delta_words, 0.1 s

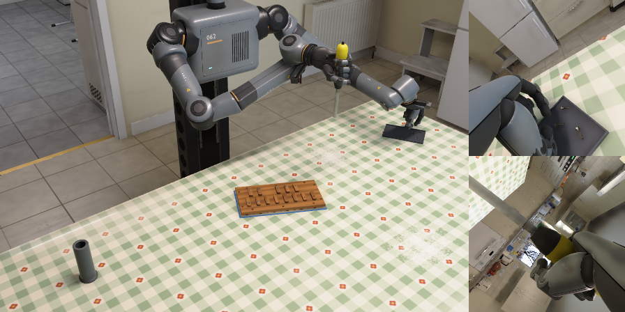R 305 566 1261, 18 2 -98, 98 2 18, 0, tips 38 58 105, 24 37 71, 6 36 70, -12 32 64. L 651 915 1587, 0 100 0, -63 0 -77, 4, tips 17 -32 107, 25 -61 109, 6 -44 75, -13 -40 66. Base. Camera 950, -1 55 84, 100 2 0

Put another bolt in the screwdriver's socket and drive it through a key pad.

R up 1 tipaway 0t499504498i499508486m502510487r501511490 L right 1 cw 16 close 1t500500500i500501499m500500499r500500500 B500500500
